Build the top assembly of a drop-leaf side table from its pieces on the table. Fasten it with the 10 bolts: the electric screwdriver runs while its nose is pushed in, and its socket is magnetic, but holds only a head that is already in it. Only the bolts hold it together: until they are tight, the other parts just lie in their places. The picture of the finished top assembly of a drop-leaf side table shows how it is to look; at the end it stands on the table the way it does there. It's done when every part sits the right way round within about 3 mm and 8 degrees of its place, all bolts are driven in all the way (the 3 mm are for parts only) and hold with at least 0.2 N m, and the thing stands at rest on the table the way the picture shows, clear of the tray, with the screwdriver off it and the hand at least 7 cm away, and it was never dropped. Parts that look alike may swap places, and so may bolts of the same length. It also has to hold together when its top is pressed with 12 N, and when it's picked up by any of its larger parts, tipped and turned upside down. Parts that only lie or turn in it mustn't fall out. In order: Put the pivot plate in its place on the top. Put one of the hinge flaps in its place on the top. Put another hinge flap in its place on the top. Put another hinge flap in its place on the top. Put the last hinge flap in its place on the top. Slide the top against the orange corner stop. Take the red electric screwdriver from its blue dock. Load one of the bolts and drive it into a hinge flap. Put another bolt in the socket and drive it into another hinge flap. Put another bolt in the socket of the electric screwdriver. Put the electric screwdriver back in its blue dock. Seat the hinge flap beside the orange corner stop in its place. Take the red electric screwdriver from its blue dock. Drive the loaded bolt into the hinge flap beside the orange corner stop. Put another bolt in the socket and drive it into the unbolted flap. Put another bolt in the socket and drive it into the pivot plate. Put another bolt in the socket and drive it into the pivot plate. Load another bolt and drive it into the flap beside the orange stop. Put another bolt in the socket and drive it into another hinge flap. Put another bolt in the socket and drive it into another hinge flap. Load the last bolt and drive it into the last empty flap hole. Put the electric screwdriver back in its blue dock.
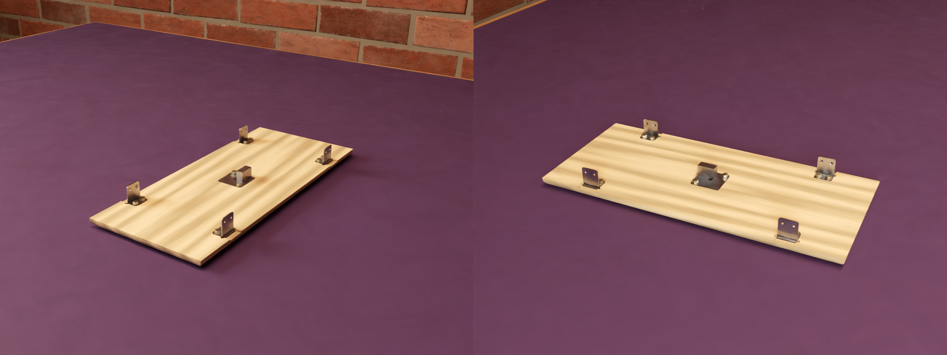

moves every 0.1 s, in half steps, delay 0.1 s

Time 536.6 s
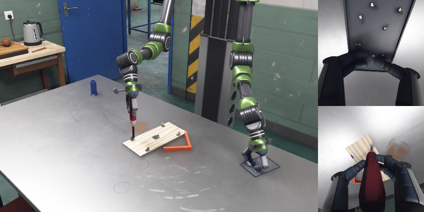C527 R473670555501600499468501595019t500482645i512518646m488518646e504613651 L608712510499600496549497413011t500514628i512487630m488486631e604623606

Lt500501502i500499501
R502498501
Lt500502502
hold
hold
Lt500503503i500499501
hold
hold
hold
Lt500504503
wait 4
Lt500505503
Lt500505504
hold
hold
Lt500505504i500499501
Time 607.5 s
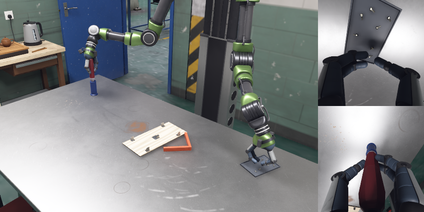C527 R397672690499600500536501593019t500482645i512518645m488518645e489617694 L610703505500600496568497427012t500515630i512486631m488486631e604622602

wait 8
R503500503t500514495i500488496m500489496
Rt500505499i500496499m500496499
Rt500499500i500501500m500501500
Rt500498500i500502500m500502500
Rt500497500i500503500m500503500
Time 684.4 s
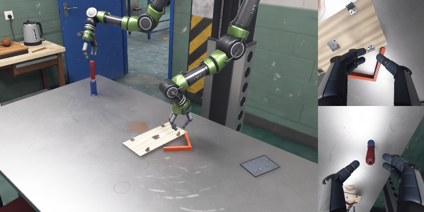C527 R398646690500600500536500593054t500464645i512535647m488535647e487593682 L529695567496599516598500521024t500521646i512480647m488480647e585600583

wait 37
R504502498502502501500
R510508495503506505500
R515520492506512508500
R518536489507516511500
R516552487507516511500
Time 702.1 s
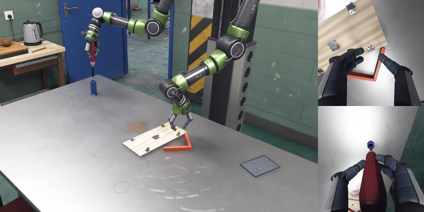C527 R401645687493600507547498588019t500482645i512518646m488517646e497598677 L529695567496599516598500521042t500531649i512471650m488471649e585600583

hold
Lt500516496i500483496m500482496
Lm500491498
hold
hold
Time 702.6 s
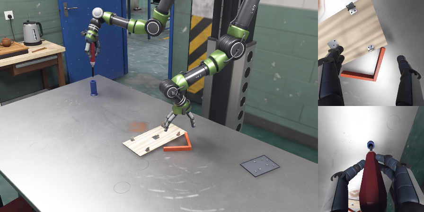C527 R401645687493600507547498588019t500482645i512518646m488517646e497598677 L529695567496599516598500521126t500573646i512428647m488427647e585600583

Li500499500
hold
hold
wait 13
R506492500 L514500493500504500500t500495500i500505500m500505500
R508488497500498500500 L532504480497510500500
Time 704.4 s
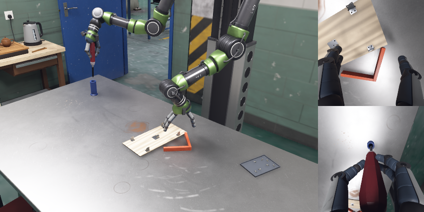C527 R401645687493600507547498588019t500482645i512518646m488517646e497598677 L529695567496599516598500521126t500575646i512426647m488426647e585600583

R519484487500494500500 L555506463496518502500t500490500i500511500m500511500
R531484473500490500500 L575508446494524500500t500495502i500503501m500504501
R550488456498484499500 L588508433493530502500t500488503i500508502m500509502
R570492436498476499500t500520491 L599510427492534501500t500479502i500515502m500515502
R586500421500470497500 L603512425492536501500t500481501m500514502
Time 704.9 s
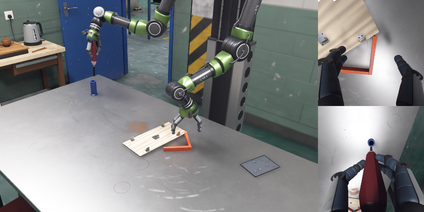C527 R405643684492600506543498590019t500482645i512518646m488517646e500599676 L538696560498599514600501509111t500564648i512435648m488436648e592602584

R595506413500466497500 L606512425492538501500t500483500i500514501m500513501
R598510410500464497500 L605512424492538501500t500490498i500509499m500509499
R598512410500464497500 L603514422492538501500t500488497i500511498m500512498
R599512411500464497500 L602514421490538499500t500490496i500510497m500511497
R601514410500464497500 L603516419490538499500t500484495i500516497m500516497
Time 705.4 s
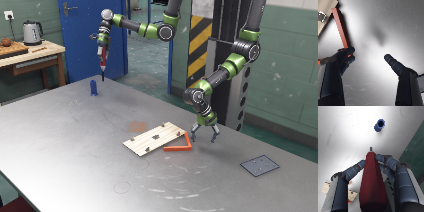C527 R423645667493600505522497598019t500482645i512518646m488517646e515604670 L559699544499599510599502483065t500539647i512456649m488456649e604604588

R602514408500464497500 L604512421490538499500t500489496i500512497
R603512407500464497500 L607510423492538501500t500490496i500511498m500511498
R603512407500464497500 L608508426490536502500t500499498i500503499m500503499
R605514408500464497500 L607506423489536501500t500497497i500504498m500504498
R605516408500464497500 L606508425489538501500t500502498i500500498m500499498
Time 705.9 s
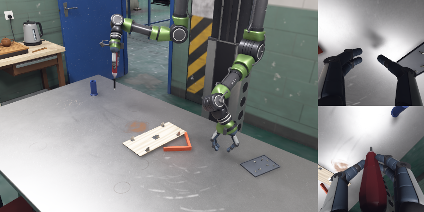C527 R443648649493600504497496600019t500482645i512518646m488517646e531605668 L579702529500600506591502459033t500523641i512472645m488473645e611605592

R602514408498464496500 L606514425490538499500t500498498i500502498m500502498
R601514410498462496500 L603516428490538499500t500502499i500498498m500498498
R601512410498462496500 L601518431490536499500t500498498i500502498m500502498
R602514408498464499500i500481492 L590518437490532499500t500497497i500502498m500502498
R603512407498464499500 L576518444492528501500t500497497i500503498m500503498
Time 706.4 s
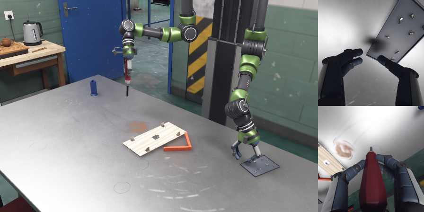C527 R463651630494600502472496596019t500482645i512518646m488517646e543604672 L600704514500600500578500437032t500523638i512474642m488474642e613605594

R603514407498464496500 L558520457493520499500t500496495i500504495m500505495
R603514407498464496500m500485495 L539520470494514500500t500488484i500513484m500513484
R600516407498464496500 L520516483
R600516407498464496500 L508510494t500499498i500505495m500505495
R599516408498464496500
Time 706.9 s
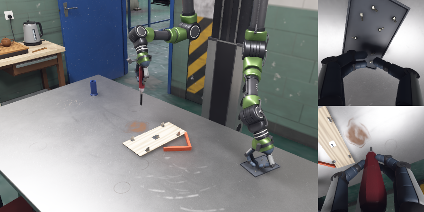C527 R483655611495600501449496586019t500482645i512518646m488517646e545603679 L611708506499600497568498427007t500511624i512486628m488487628e613605590

R599514408498464496500 L502500501i500499504
R599512408498464496500
R597510404498464496500 Lt500501501i500500501
R597512404498464496500
R597510404498464496500m500485494
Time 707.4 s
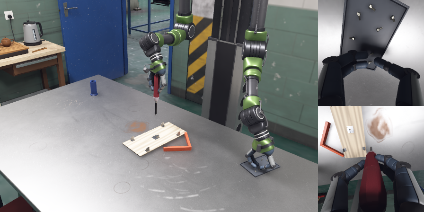C527 R503658593497600501429497570019t500482645i512518646m488517646e537604679 L611709505499600496568497427011t500515629i512486631m488486630e612605590

R598512407498464496500
R595514413498466496500
R583518424500470497500
R566520438498476499500
R546524455498482499500
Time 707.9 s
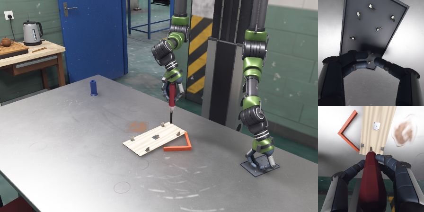C527 R522662575499600500414499551019t500482645i512518646m488517646e531605667 L611709505499600496568497427012t500515629i512486631m488486630e612605590

R528524474
R515520489
R505512497
hold
Rt500520492
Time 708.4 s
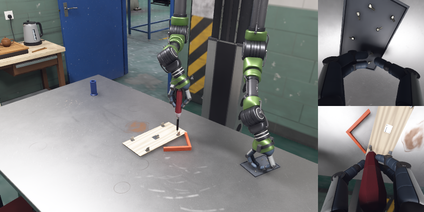C527 R528666569499600500410499544019t500482645i512518646m488517646e530605662 L611709505499600496568497427012t500515629i512486631m488486630e612605590

hold
hold
hold
hold
hold
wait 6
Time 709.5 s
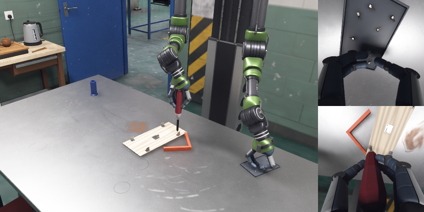C527 R528667569499600500410499544019t500482645i512518646m488517646e529605662 L611709505499600496568497427012t500515629i512486631m488486630e612605590

hold
hold
hold
hold
hold
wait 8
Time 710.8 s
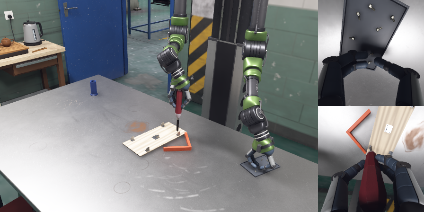C527 R528667569499600500410499544019t500482645i512518646m488517646e529605662 L611709505499600496568497427012t500515629i512486631m488486630e612605590

hold
hold
hold
hold
hold
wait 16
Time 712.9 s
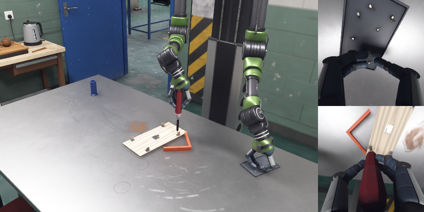C527 R528667569499600500410499544019t500482645i512518646m488517646e529605662 L611709505499600496568497427012t500515629i512486631m488486630e612605590

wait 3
R500494503 L500496503
R500484503 L500488503
R499474504 L500480503
R495464509500502500500 L502472501
R484462518500506500500 L502470501
R469462534500512500500 L500472503
